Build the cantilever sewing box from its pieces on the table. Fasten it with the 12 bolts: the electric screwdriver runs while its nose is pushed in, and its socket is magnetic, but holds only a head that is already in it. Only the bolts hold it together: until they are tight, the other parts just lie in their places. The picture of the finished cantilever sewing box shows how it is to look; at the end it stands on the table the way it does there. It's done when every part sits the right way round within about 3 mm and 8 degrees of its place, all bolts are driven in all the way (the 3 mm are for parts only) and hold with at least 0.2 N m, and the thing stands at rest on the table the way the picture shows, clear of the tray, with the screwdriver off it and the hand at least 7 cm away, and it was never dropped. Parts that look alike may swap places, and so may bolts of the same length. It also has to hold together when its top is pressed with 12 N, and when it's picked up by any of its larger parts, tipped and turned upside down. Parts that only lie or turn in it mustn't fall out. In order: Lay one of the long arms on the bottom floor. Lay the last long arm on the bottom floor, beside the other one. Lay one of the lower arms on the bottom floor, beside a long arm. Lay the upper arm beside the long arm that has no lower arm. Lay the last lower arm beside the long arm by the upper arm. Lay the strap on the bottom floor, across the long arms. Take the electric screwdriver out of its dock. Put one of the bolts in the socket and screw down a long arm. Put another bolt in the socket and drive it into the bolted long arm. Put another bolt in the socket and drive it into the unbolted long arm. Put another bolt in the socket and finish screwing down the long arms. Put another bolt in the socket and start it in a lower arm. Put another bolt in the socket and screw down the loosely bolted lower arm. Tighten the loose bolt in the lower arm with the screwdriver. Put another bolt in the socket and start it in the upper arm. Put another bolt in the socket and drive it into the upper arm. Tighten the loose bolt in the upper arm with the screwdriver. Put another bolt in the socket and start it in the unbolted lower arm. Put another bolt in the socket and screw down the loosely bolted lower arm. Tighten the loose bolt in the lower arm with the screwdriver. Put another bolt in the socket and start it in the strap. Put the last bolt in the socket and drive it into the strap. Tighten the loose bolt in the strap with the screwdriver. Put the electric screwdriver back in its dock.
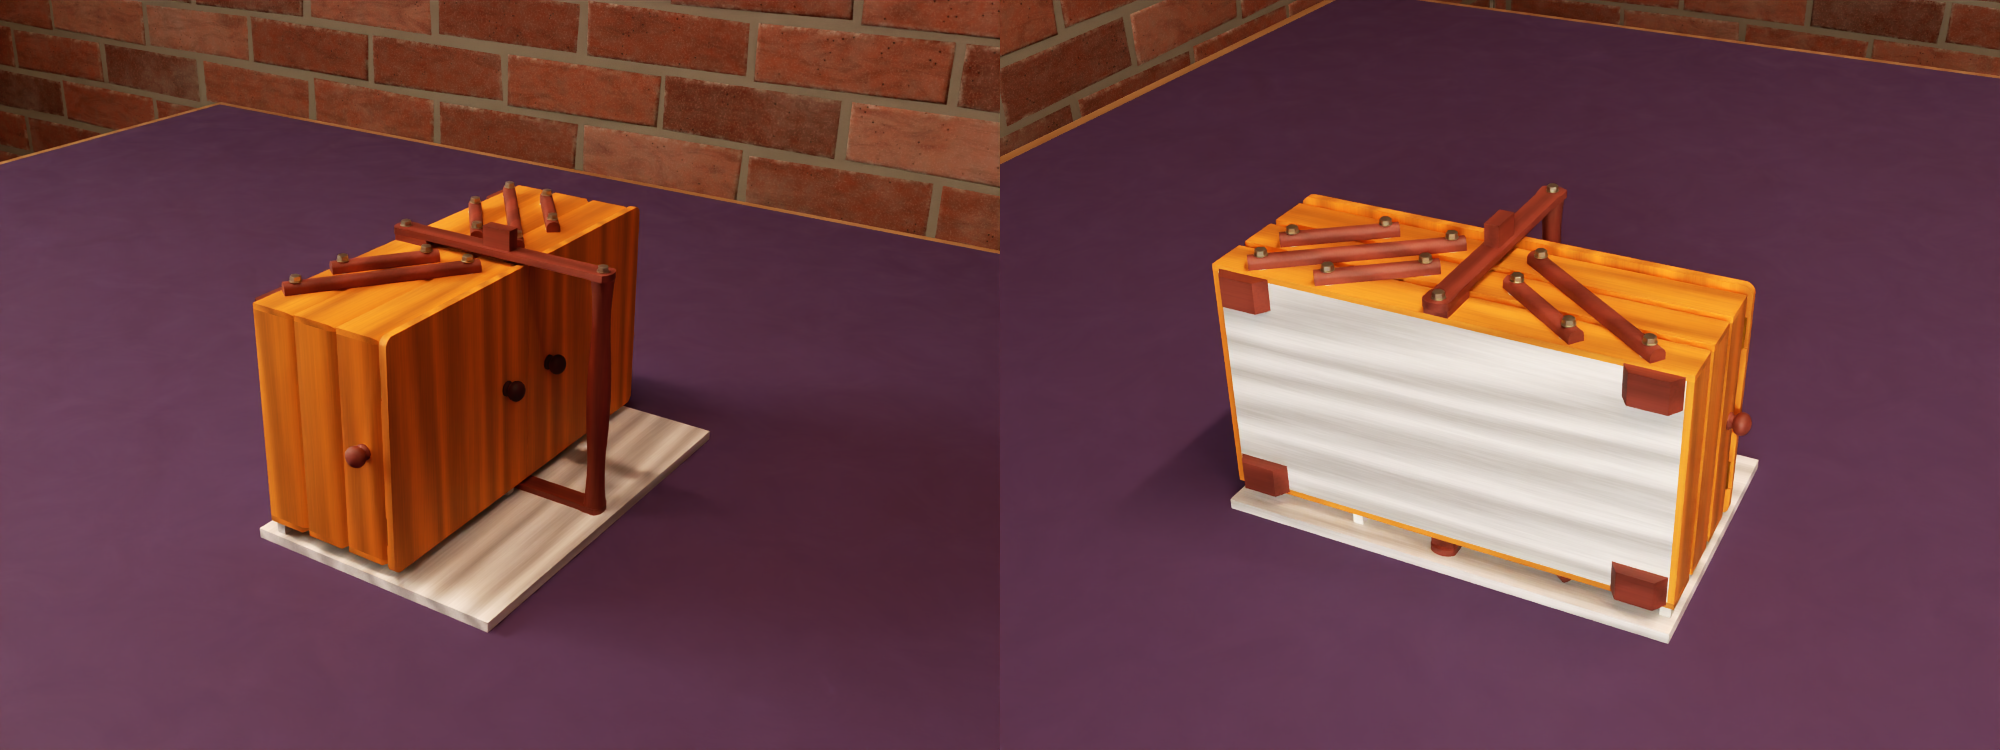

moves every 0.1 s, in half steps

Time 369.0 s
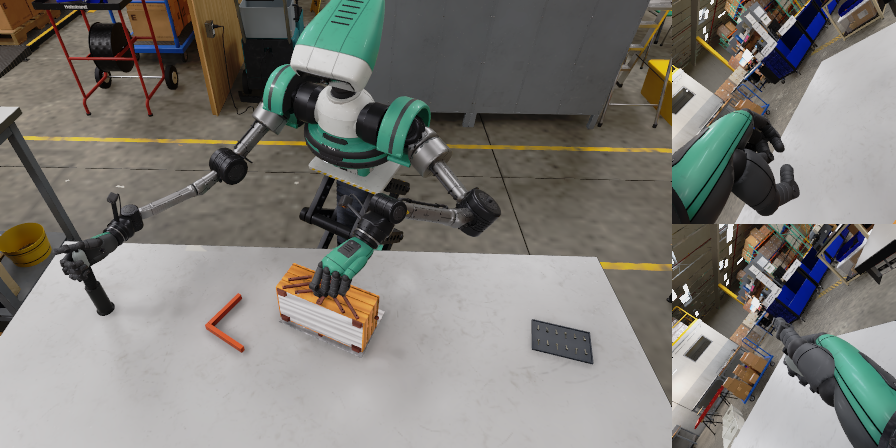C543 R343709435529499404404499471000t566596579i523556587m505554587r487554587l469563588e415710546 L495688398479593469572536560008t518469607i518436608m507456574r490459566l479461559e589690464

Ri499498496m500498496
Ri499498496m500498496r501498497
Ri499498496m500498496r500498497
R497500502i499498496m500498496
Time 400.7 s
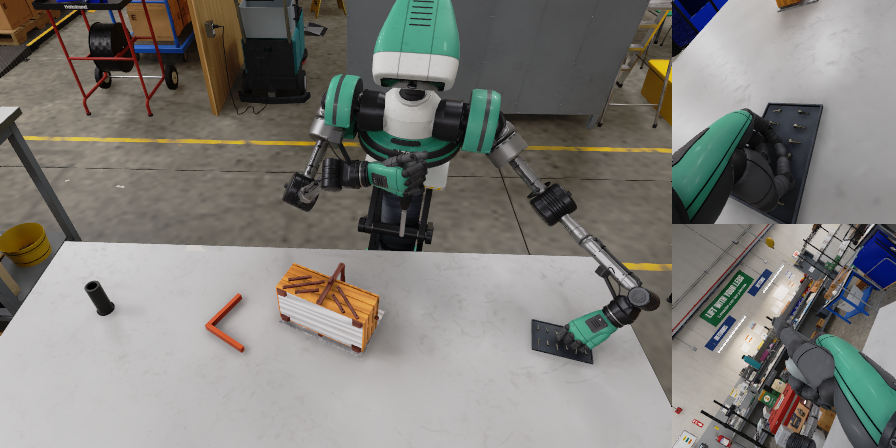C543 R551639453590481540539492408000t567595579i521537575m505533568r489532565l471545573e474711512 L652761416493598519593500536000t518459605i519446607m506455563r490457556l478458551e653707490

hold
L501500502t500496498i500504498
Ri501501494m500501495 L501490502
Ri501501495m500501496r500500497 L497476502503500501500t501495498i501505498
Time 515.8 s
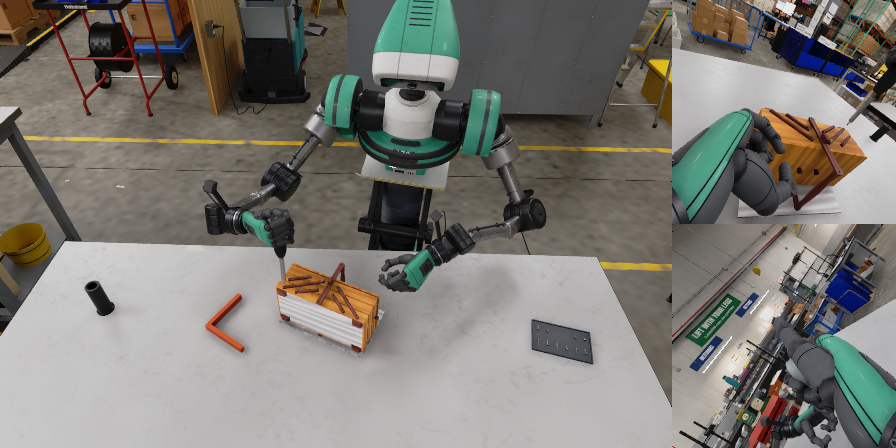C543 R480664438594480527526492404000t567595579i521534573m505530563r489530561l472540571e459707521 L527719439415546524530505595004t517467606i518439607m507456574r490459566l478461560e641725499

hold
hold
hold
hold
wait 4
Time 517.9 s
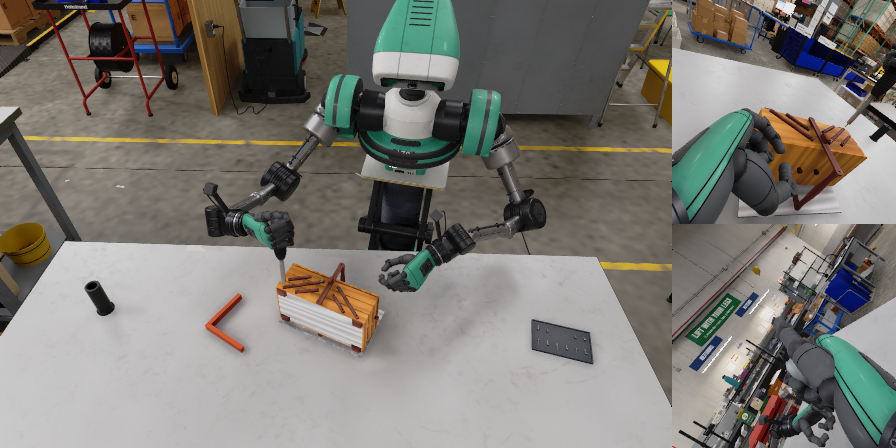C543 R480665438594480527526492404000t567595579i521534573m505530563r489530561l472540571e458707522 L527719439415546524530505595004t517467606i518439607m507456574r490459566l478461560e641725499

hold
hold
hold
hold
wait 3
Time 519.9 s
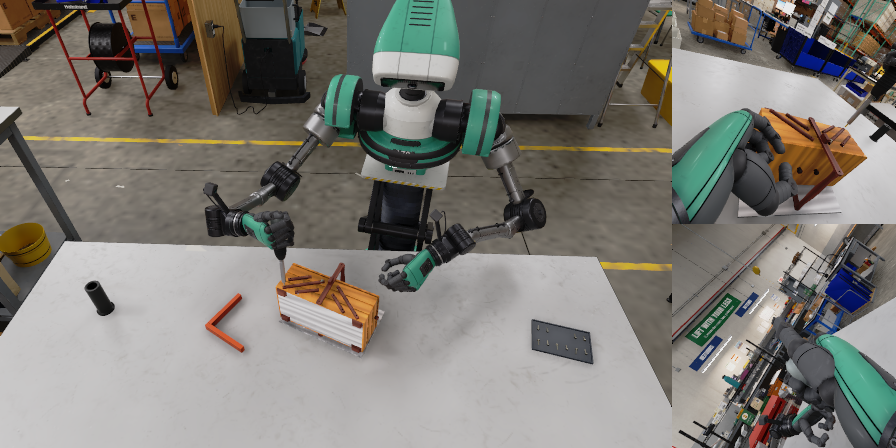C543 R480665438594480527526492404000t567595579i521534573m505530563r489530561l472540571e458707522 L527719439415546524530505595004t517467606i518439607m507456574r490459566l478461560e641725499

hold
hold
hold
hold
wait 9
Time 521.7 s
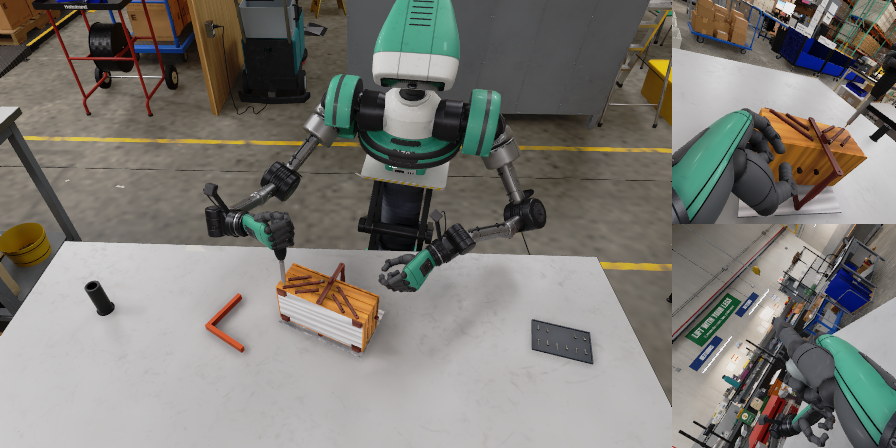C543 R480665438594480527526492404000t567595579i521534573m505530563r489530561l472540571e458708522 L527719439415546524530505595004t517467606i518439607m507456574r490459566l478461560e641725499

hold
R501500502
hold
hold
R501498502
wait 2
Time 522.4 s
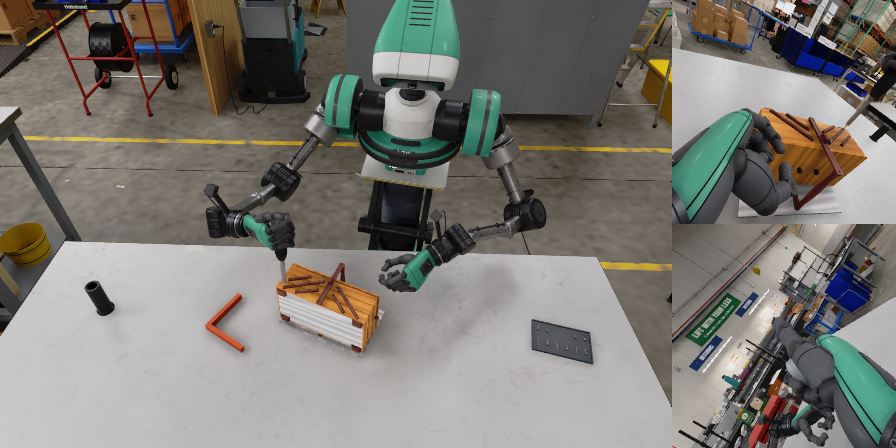C543 R480666438594480527526492404000t567595579i521534573m505530563r489530561l472540571e458708522 L527719439415546524530505595004t517467606i518439607m507456574r490459566l478461560e641725499

R501498502
hold
hold
hold
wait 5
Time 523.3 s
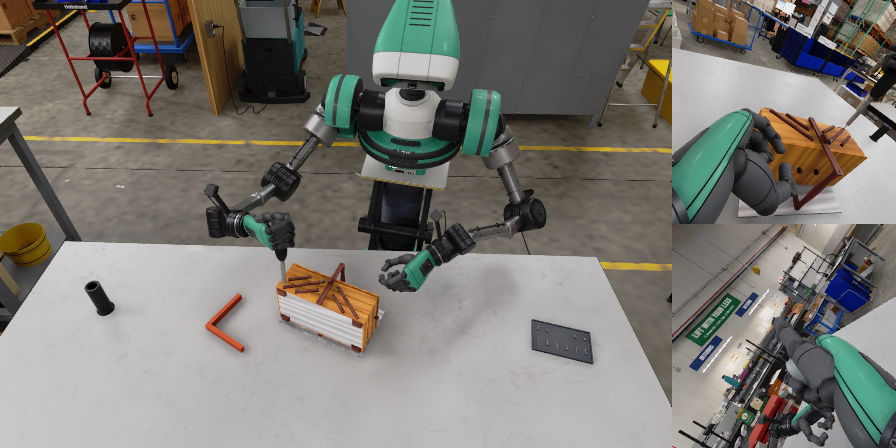C543 R480666438594480527526492404000t567595579i521534573m505530563r489530561l472540571e458708522 L527719439415546524530505595004t517467606i518439607m507456574r490459566l478461560e641725499

hold
hold
hold
hold
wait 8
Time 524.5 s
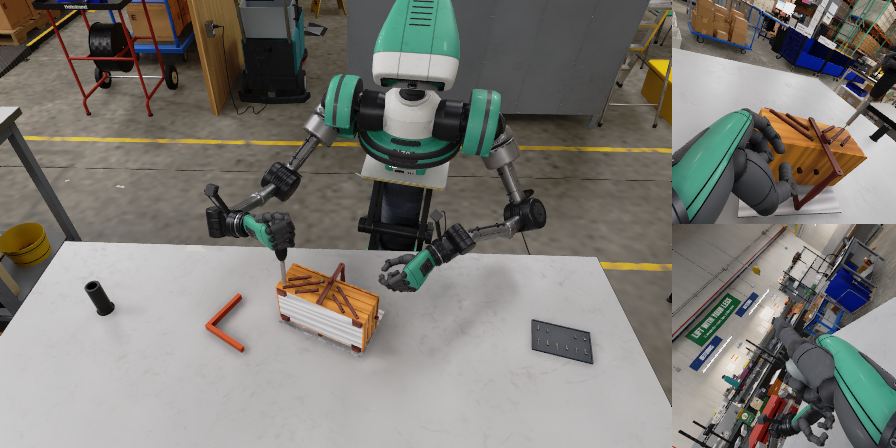C543 R480666438594480527526492404000t567595579i521534573m505530563r489530561l472540571e458708522 L527719439415546524530505595004t517467606i518439607m507456574r490459566l478461560e641725499

hold
hold
hold
hold
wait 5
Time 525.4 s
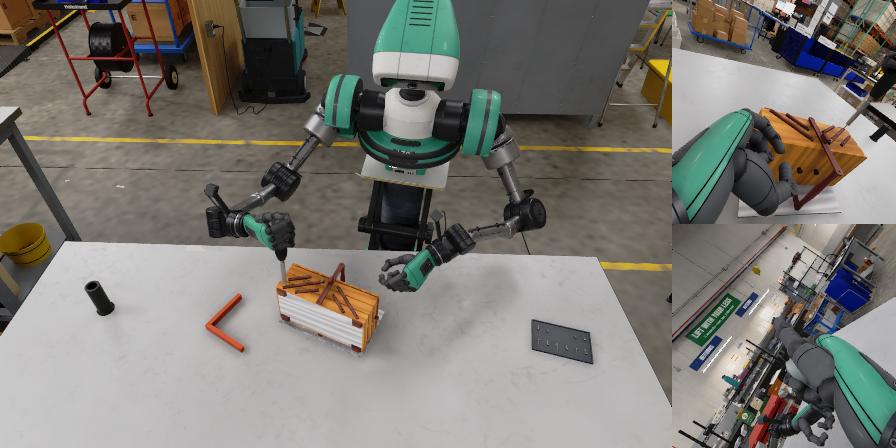C543 R480666438594480527526492404000t567595579i521534573m505530563r489530561l472540571e458708522 L527719439415546524530505595004t517467606i518439607m507456574r490459566l478461560e641725499

hold
hold
hold
hold
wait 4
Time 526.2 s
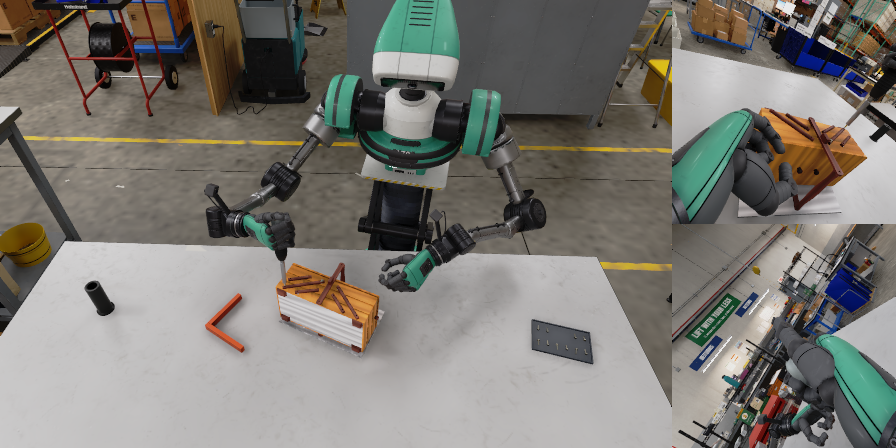C543 R480666438594480527526492404000t567595579i521534573m505530563r489530561l472540571e458708522 L527719439415546524530505595004t517467606i518439607m507456574r490459566l478461560e641725499

R501500502
R501504502
R501504502
hold
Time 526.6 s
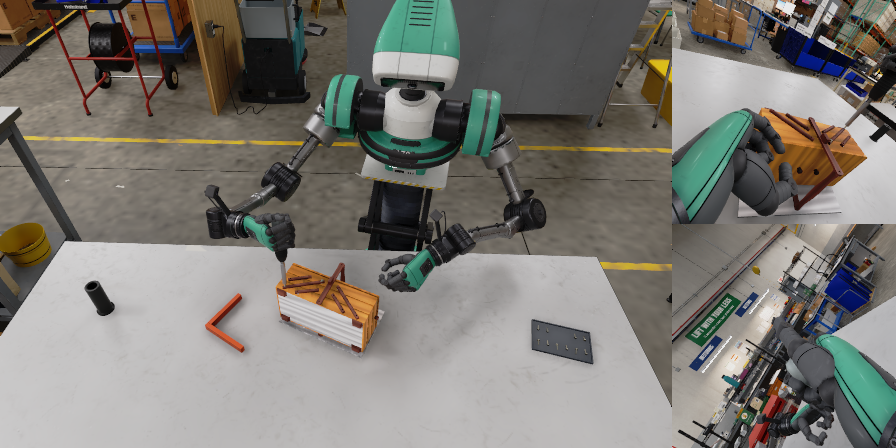C543 R480667438594480527526492404000t567595579i521534573m505530563r489530561l472540571e459708522 L527719439415546524530505595004t517467606i518439607m507456574r490459566l478461560e641725499

R501500502
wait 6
Rl500500497
hold
hold
hold
hold
hold
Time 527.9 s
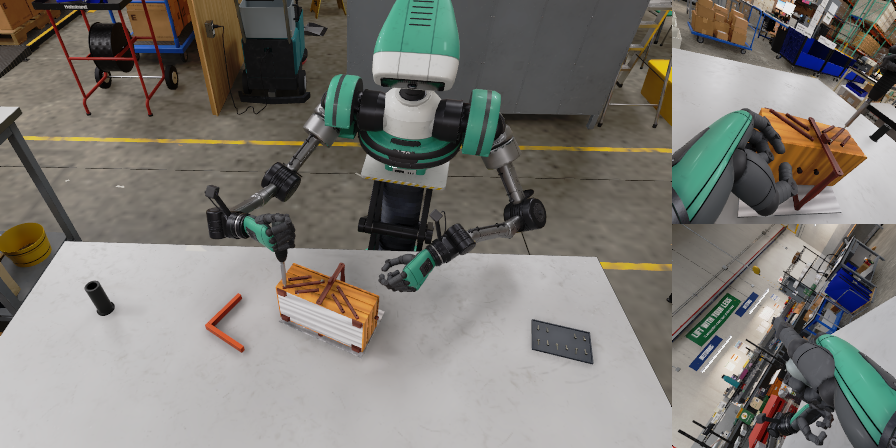C543 R480667438594480527526492404000t567595579i521534573m505530563r489530561l472540571e459708522 L527719439415546524530505595004t517467606i518439607m507456574r490459566l478461560e641725499

hold
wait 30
R500500500
R500502500
R501502502
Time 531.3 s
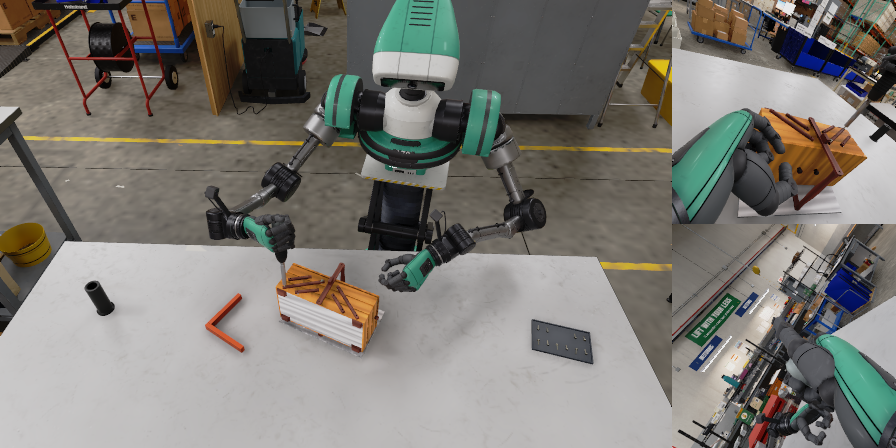C543 R480668438594480527526492404000t567595579i521534573m505530563r489530561l472540571e459708522 L527719439415546524530505595004t517467606i518439607m507456574r490459566l478461560e641725499

R501502502
R501502502
hold
R501500502
R501500502
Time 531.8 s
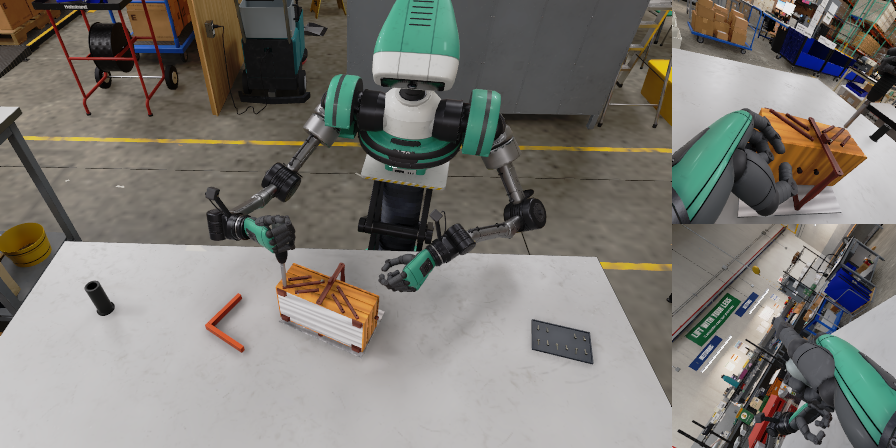C543 R480668438594480527526492404000t567595579i521534573m505530563r489530561l472540571e459709522 L527719439415546524530505595004t517467606i518439607m507456574r490459566l478461560e641725499

hold
hold
hold
R500500500
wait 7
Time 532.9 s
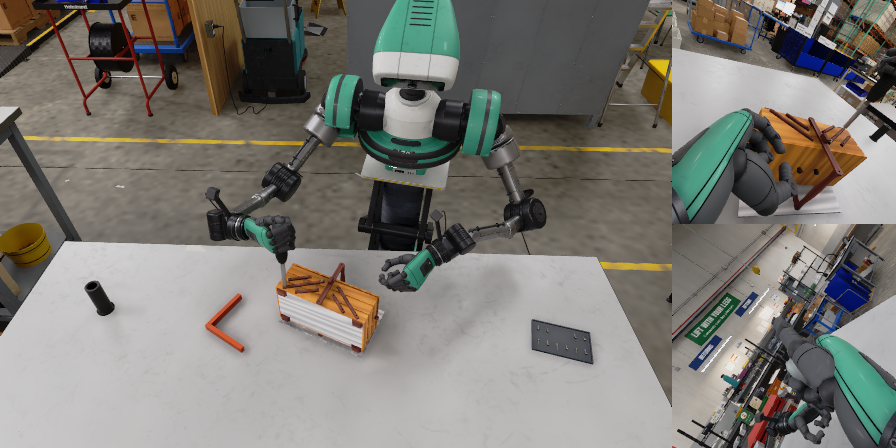C543 R480669438594480527526492404000t567595579i521534573m505530563r489530561l472540571e459709522 L527719439415546524530505595004t517467606i518439607m507456574r490459566l478461560e641725499

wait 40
R501502502
R501506502
R500508500
R500510500
hold
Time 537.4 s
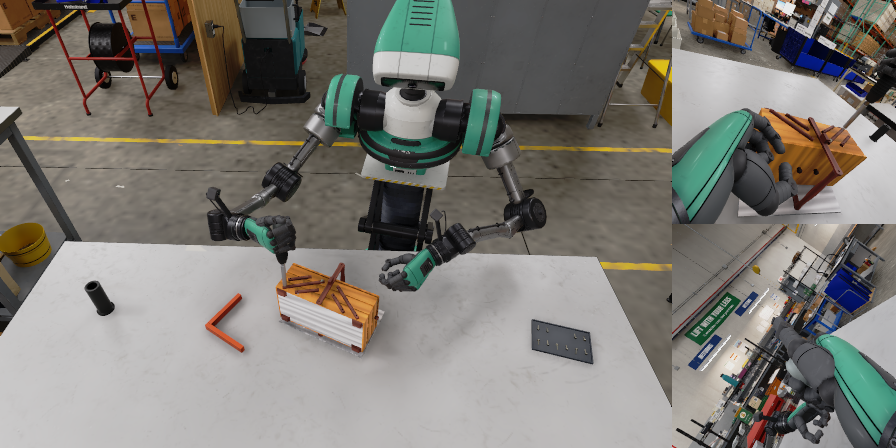C543 R481669438594481527526491404000t567595579i521534573m505530563r489530561l472540571e459709522 L527719439415546524530505595004t517467606i518439607m507456574r490459566l478461560e641725499

hold
R499506498
R499508498
hold
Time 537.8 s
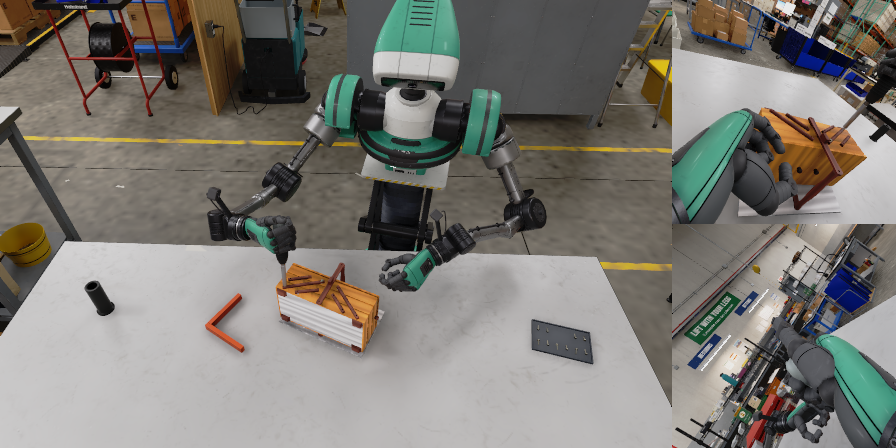C543 R481669438594481527526491404000t567595579i521534573m505530563r489530561l472540571e459709523 L527719439415546524530505595004t517467606i518439607m507456574r490459566l478461560e641725499

hold
hold
hold
hold
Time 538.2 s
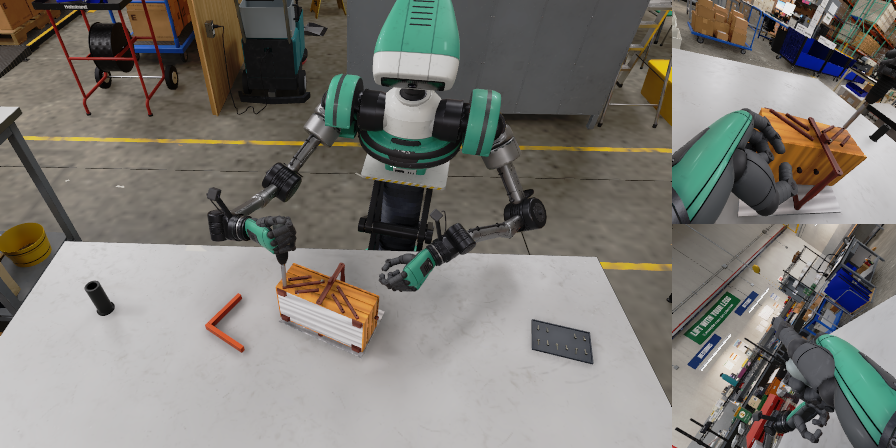C543 R481670438594481527526491404000t567595579i521534573m505530563r489530561l472540571e459709523 L527719439415546524530505595004t517467606i518439607m507456574r490459566l478461560e641725499

hold
hold
hold
R499506498
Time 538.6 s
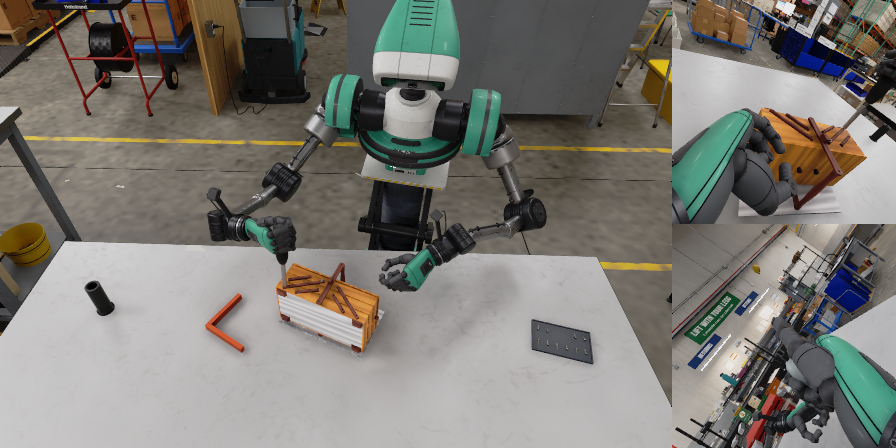C543 R481670438594481527526491404000t567595579i521534573m505530563r489530561l472540571e459709523 L527719439415546524530505595004t517467606i518439607m507456574r490459566l478461560e641725499

hold
hold
hold
hold
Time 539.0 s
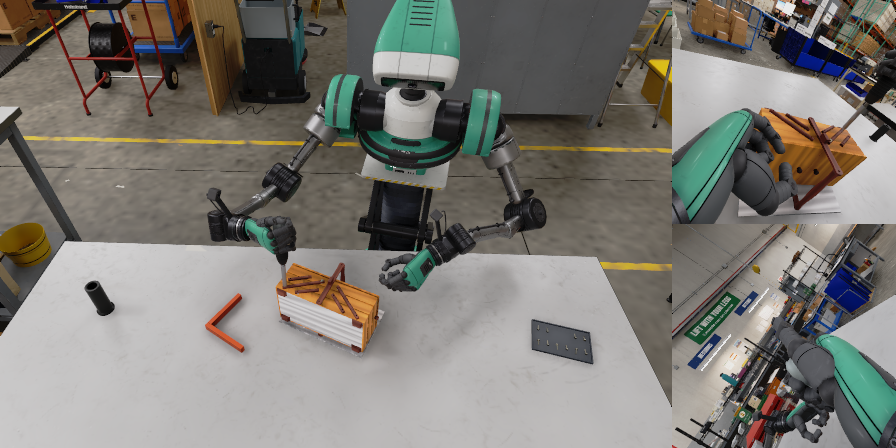C543 R481670438594481527526491404000t567595579i521534573m505530563r489530561l472540571e459709523 L527719439415546524530505595004t517467606i518439607m507456574r490459566l478461560e641725499

hold
hold
hold
hold
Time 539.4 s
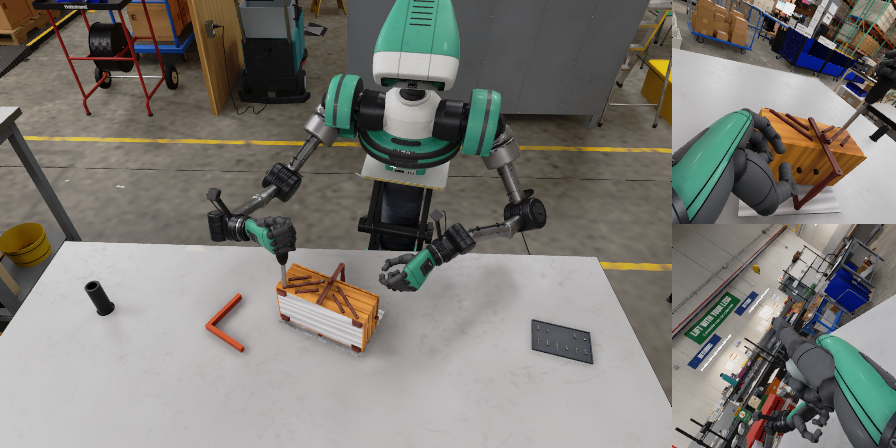C543 R481670438594481527526491404000t567595579i521534573m505530563r489530561l472540571e459709523 L527719439415546524530505595004t517467606i518439607m507456574r490459566l478461560e641725499

hold
hold
hold
hold
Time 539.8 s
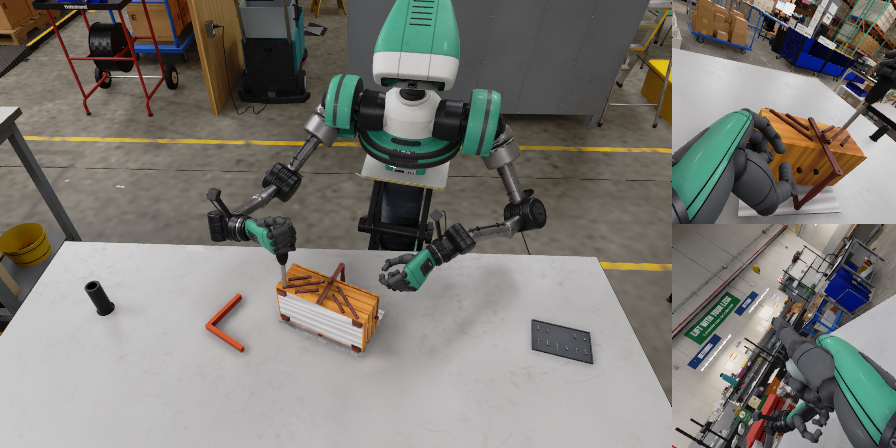C543 R481670438594481527526491404000t567595579i521534573m505530563r489530561l472540571e459709523 L527719439415546524530505595004t517467606i518439607m507456574r490459566l478461560e641725499

hold
hold
hold
hold
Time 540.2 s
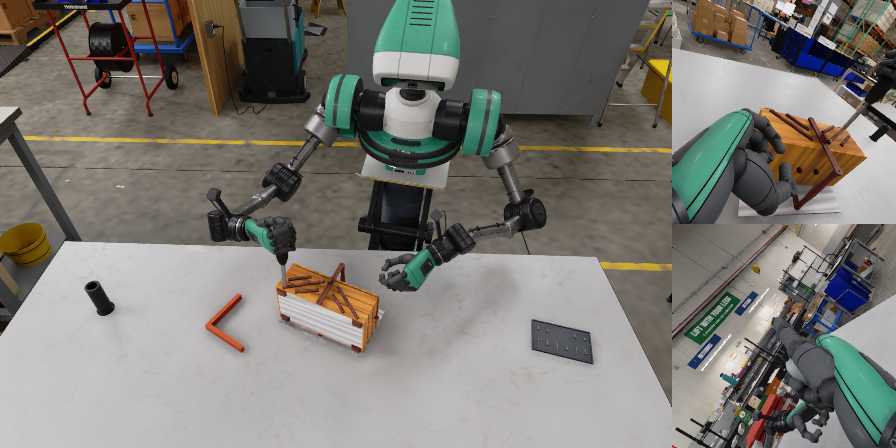C543 R481670438594481527526491404000t567595579i521534573m505530563r489530561l472540571e459709523 L527719439415546524530505595004t517467606i518439607m507456574r490459566l478461560e641725499

hold
hold
hold
hold
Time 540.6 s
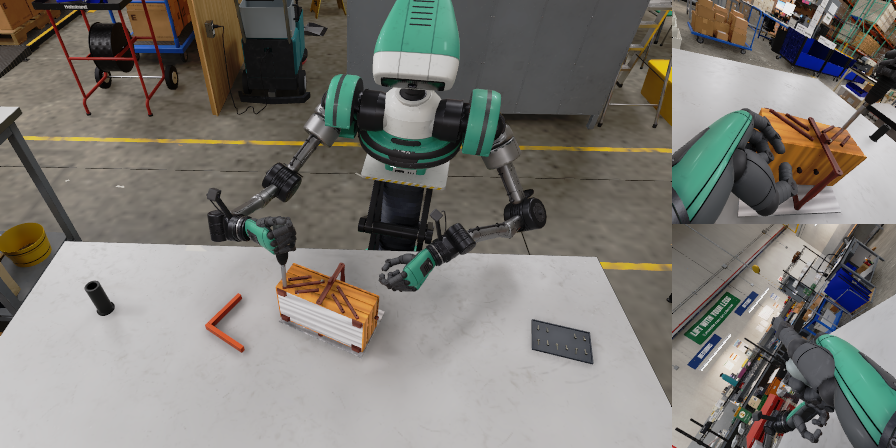C543 R481670438594481527526491404000t567595579i521534573m505530563r489530561l472540571e459709523 L527719439415546524530505595004t517467606i518439607m507456574r490459566l478461560e641725499

hold
hold
hold
hold
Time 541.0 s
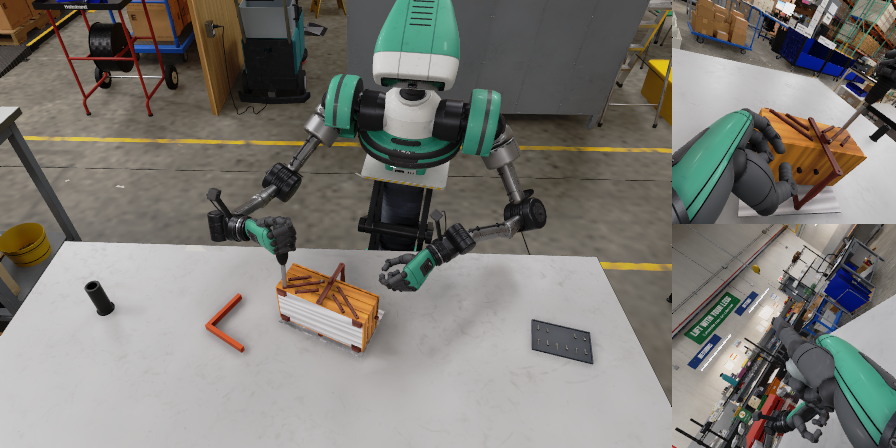C543 R481670438594481527526491404000t567595579i521534573m505530563r489530561l472540571e459709523 L527719439415546524530505595004t517467606i518439607m507456574r490459566l478461560e641725499

hold
hold
hold
hold
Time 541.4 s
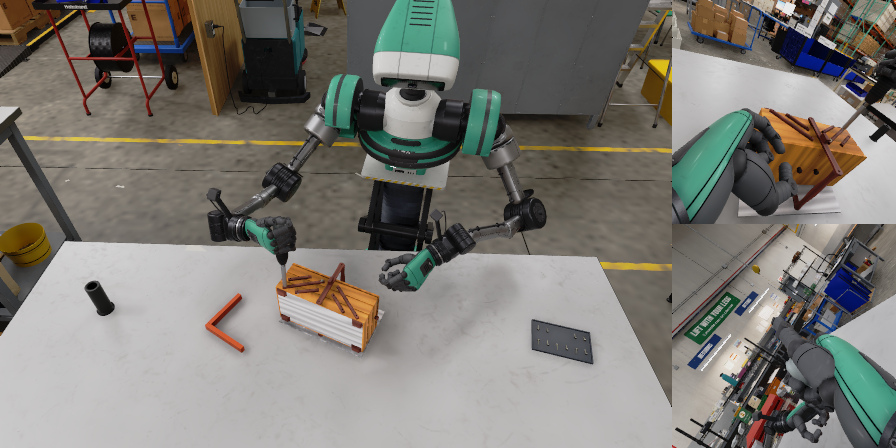C543 R481670438594481527526491404000t567595579i521534573m505530563r489530561l472540571e459709523 L527719439415546524530505595004t517467606i518439607m507456574r490459566l478461560e641725499

hold
hold
hold
hold
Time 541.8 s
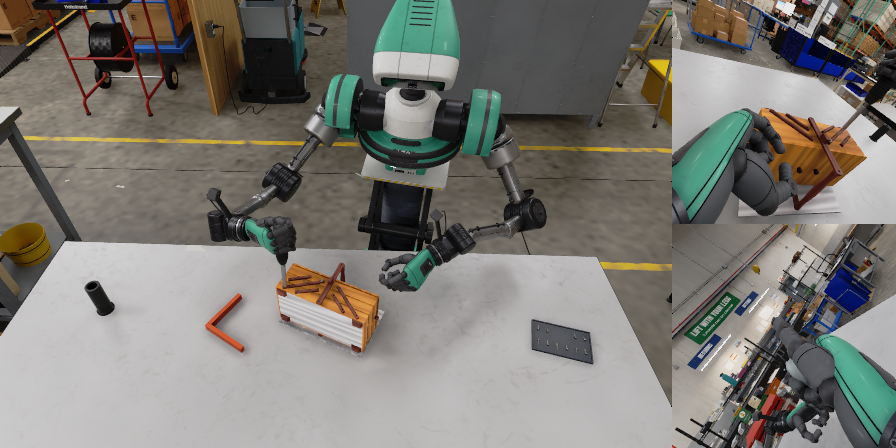C543 R481670438594481527526491404000t567595579i521534573m505530563r489530561l472540571e459709523 L527719439415546524530505595004t517467606i518439607m507456574r490459566l478461560e641725499

hold
hold
hold
hold
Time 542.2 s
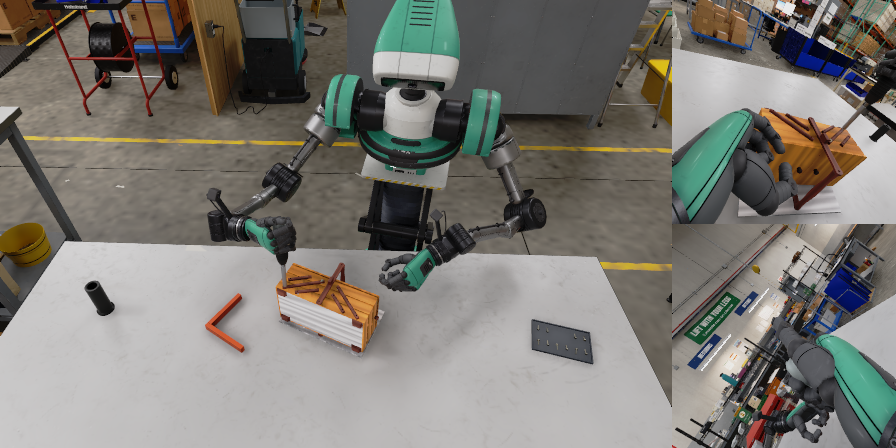C543 R481670438594481527526491404000t567595579i521534573m505530563r489530561l472540571e459709523 L527719439415546524530505595004t517467606i518439607m507456574r490459566l478461560e641725499

hold
hold
hold
hold
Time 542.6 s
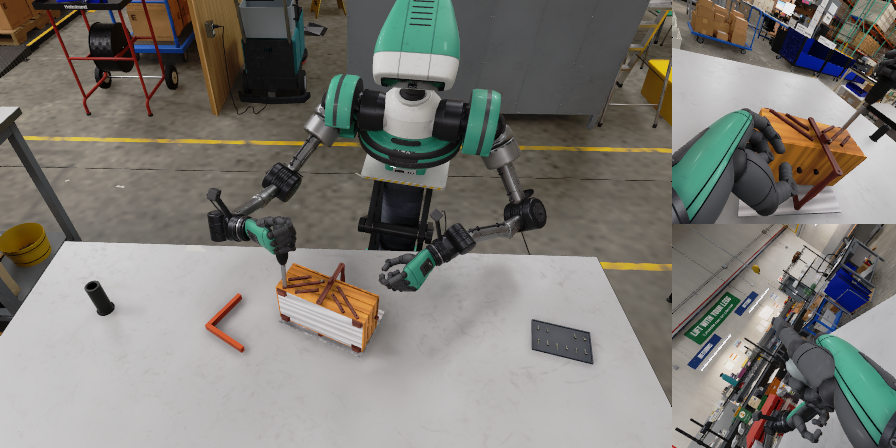C543 R481670438594481527526491404000t567595579i521534573m505530563r489530561l472540571e459709523 L527719439415546524530505595004t517467606i518439607m507456574r490459566l478461560e641725499

hold
hold
hold
hold
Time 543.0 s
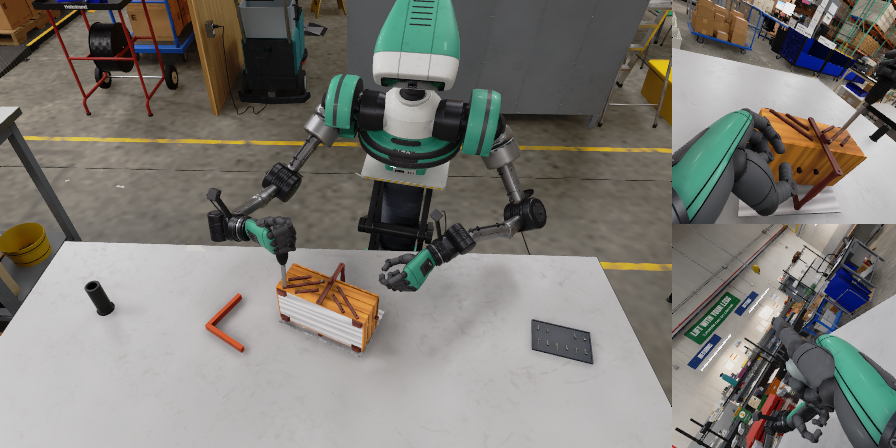C543 R481670438594481527526491404000t567595579i521534573m505530563r489530561l472540571e459709523 L527719439415546524530505595004t517467606i518439607m507456574r490459566l478461560e641725499

R499508498
hold
R499508498
hold
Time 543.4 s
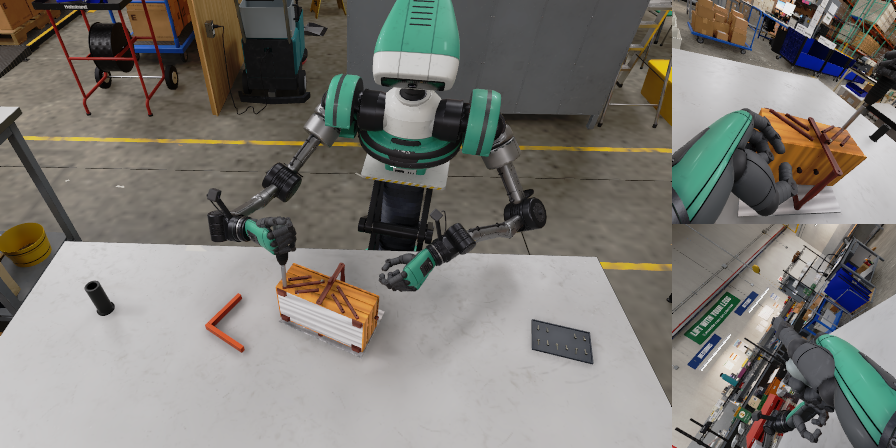C543 R481670438594481527526491404000t567595579i521534573m505530563r489530561l472540571e459709523 L527719439415546524530505595004t517467606i518439607m507456574r490459566l478461560e641725499

hold
hold
hold
R499508498
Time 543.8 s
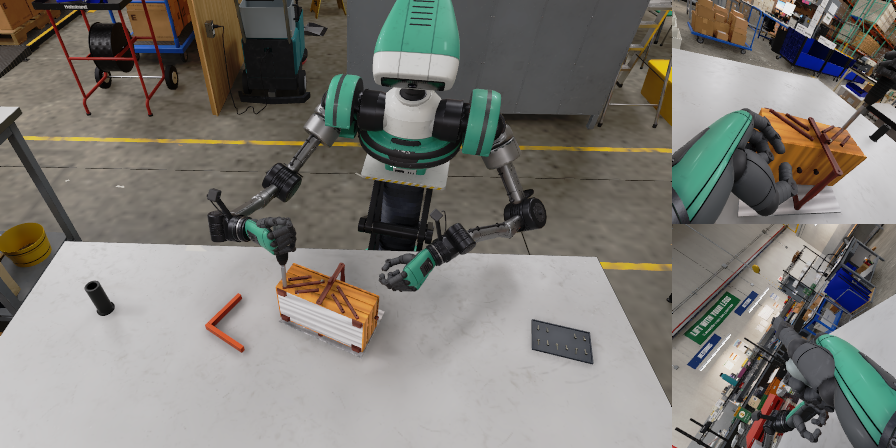C543 R481670438594481527526491404000t567595579i521534573m505530563r489530561l472540571e459709523 L527719439415546524530505595004t517467606i518439607m507456574r490459566l478461560e641725499

hold
hold
hold
hold
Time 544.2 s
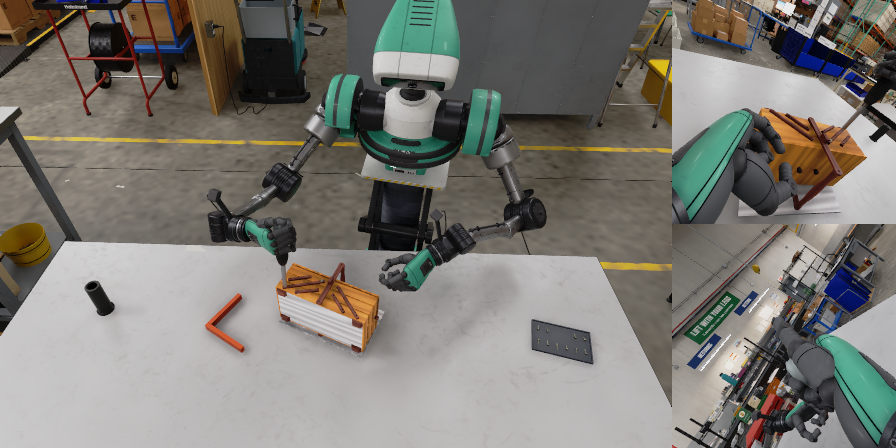C543 R481670438594481527526491404000t567595579i521534573m505530563r489530561l472540571e459710523 L527719439415546524530505595004t517467606i518439607m507456574r490459566l478461560e641725499

hold
R499508498r499501496
hold
hold
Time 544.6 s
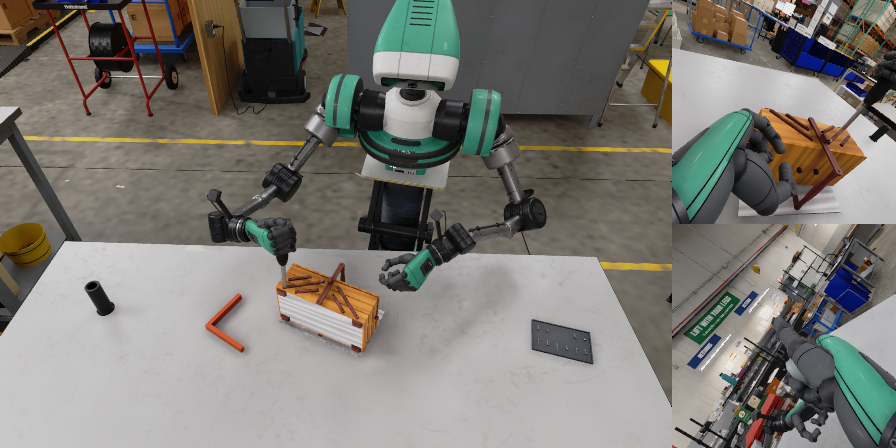C543 R481671438594481527526491404000t567595579i521534572m505530562r489529560l472539570e459710523 L527719439415546524530505595004t517467606i518439607m507456574r490459566l478461560e641725499

Rr500501496l500500497
Ri500502493r500502496l500500497
hold
hold
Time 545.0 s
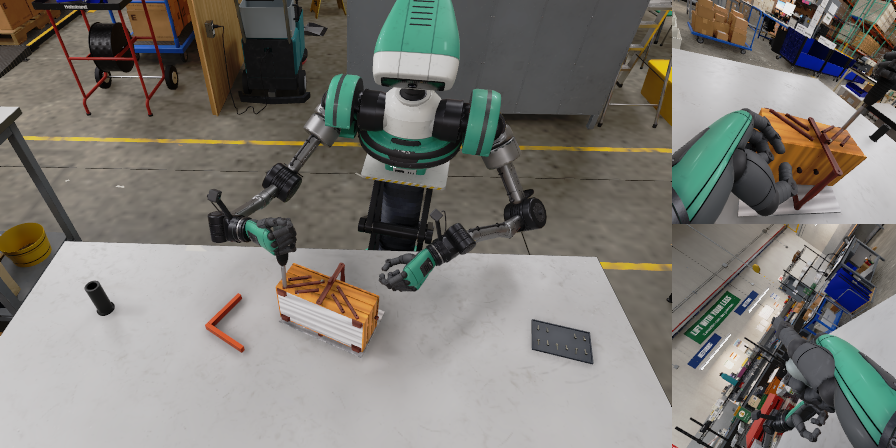C543 R481671438594482527526491404000t567595579i521534572m505530562r489529560l472539570e459710523 L527719439415546524530505595004t517467606i518439607m507456574r490459566l478461560e641725499

hold
hold
hold
hold
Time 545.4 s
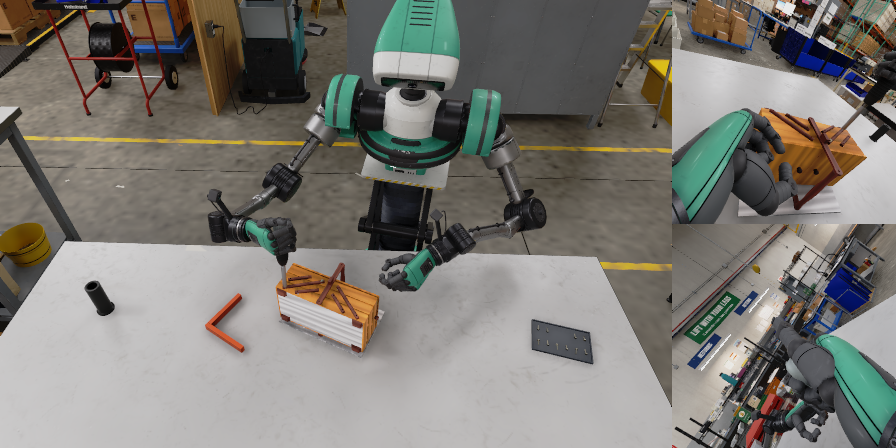C543 R481671438594482527526491404000t567595579i521534572m505530562r489529560l472539570e459710523 L527719439415546524530505595004t517467606i518439607m507456574r490459566l478461560e641725499

hold
hold
hold
hold
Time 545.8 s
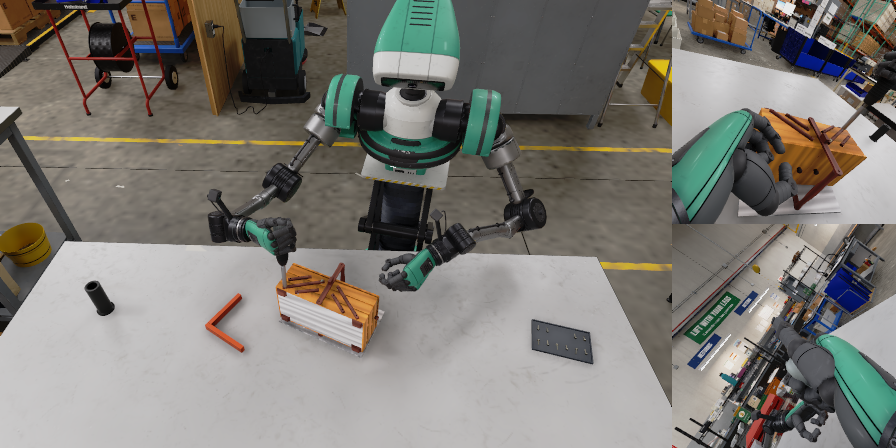C543 R481671438594482527526491404000t567595579i521534572m505530562r489529560l472539570e459710523 L527719439415546524530505595004t517467606i518439607m507456574r490459566l478461560e641725499

hold
hold
hold
hold
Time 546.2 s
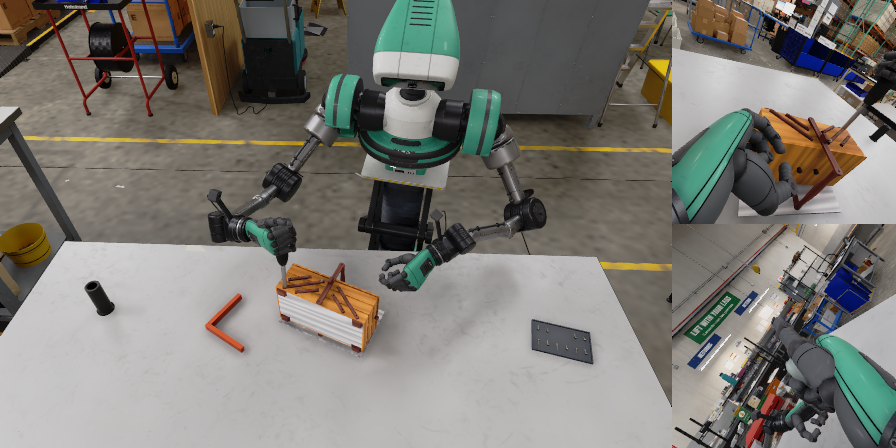C543 R481671438594482527526491404000t567595579i521534572m505530562r489529560l472539570e459710523 L527719439415546524530505595004t517467606i518439607m507456574r490459566l478461560e641725499

hold
hold
hold
hold
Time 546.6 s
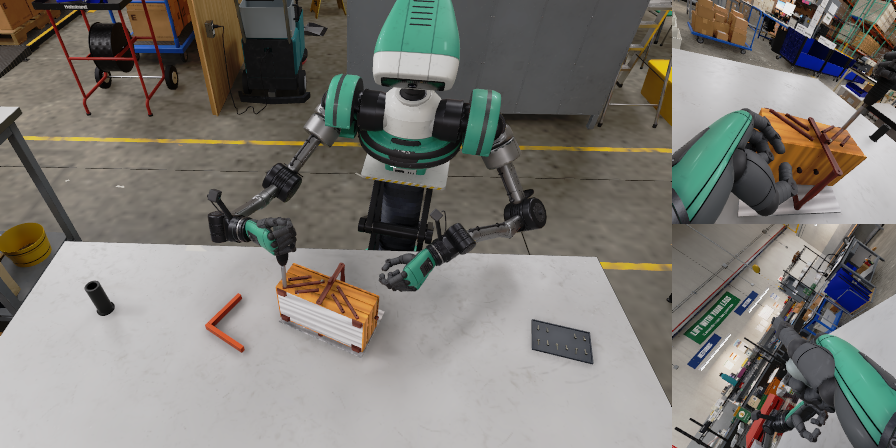C543 R481671438594482527526491404000t567595579i521534572m505530562r489529560l472539570e459710523 L527719439415546524530505595004t517467606i518439607m507456574r490459566l478461560e641725499

hold
hold
hold
hold
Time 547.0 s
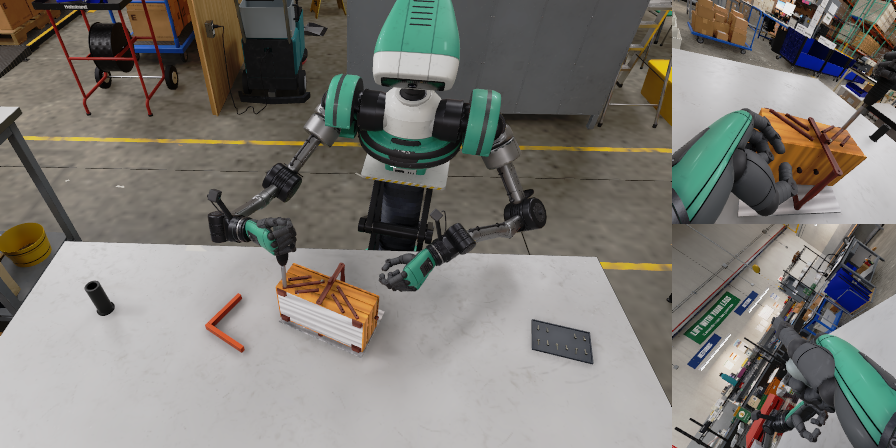C543 R481671438594482527526491404000t567595579i521534572m505530562r489529560l472539570e459710523 L527719439415546524530505595004t517467606i518439607m507456574r490459566l478461560e641725499

hold
hold
hold
hold
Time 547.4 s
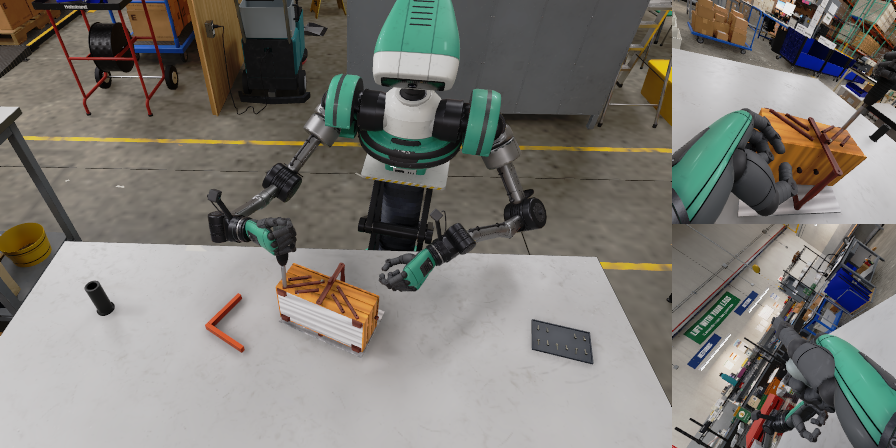C543 R481671438594482527526491404000t567595579i521534572m505530562r489529560l472539570e459710523 L527719439415546524530505595004t517467606i518439607m507456574r490459566l478461560e641725499

hold
hold
hold
hold
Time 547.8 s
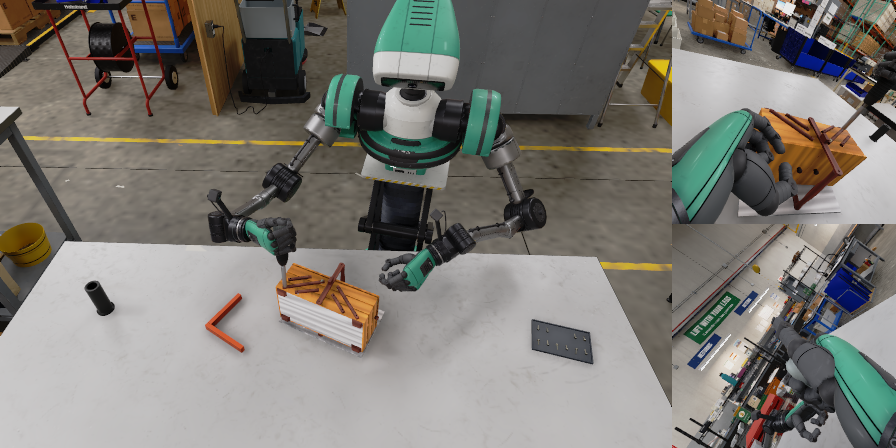C543 R481671438594482527526491404000t567595579i521534572m505530562r489529560l472539570e459710523 L527719439415546524530505595004t517467606i518439607m507456574r490459566l478461560e641725499

hold
hold
hold
hold
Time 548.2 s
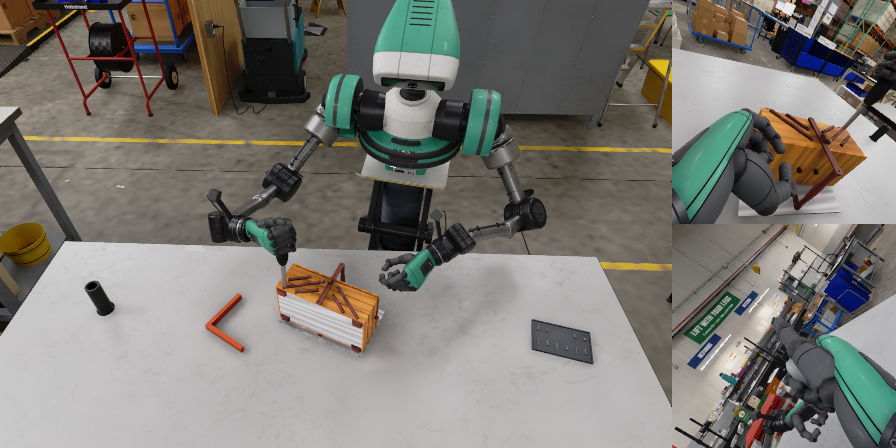C543 R481671438594482527526491404000t567595579i521534572m505530562r489529560l472539570e459710523 L527719439415546524530505595004t517467606i518439607m507456574r490459566l478461560e641725499

hold
hold
hold
hold
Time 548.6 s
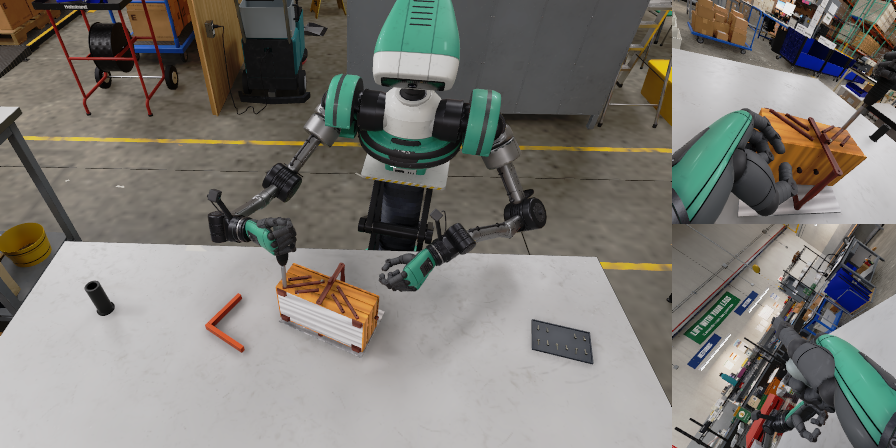C543 R481671438594482527526491404000t567595579i521534572m505530562r489529560l472539570e459710523 L527719439415546524530505595004t517467606i518439607m507456574r490459566l478461560e641725499

hold
hold
hold
hold
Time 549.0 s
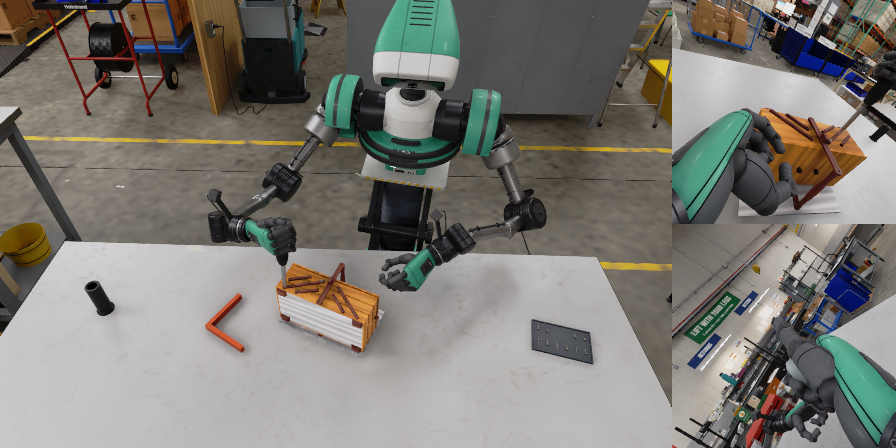C543 R481671438594482527526491404000t567595579i521534572m505530562r489529560l472539570e459710523 L527719439415546524530505595004t517467606i518439607m507456574r490459566l478461560e641725499

hold
hold
hold
hold
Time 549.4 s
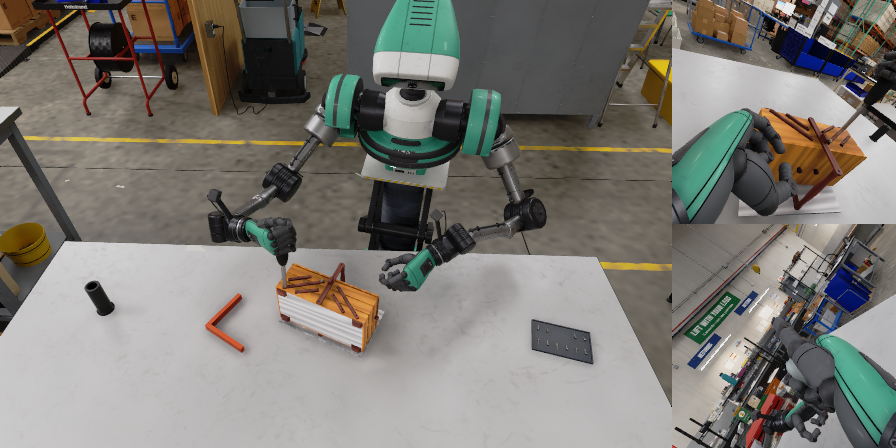C543 R481671438594482527526491404000t567595579i521534572m505530562r489529560l472539570e459710523 L527719439415546524530505595004t517467606i518439607m507456574r490459566l478461560e641725499

hold
hold
hold
hold
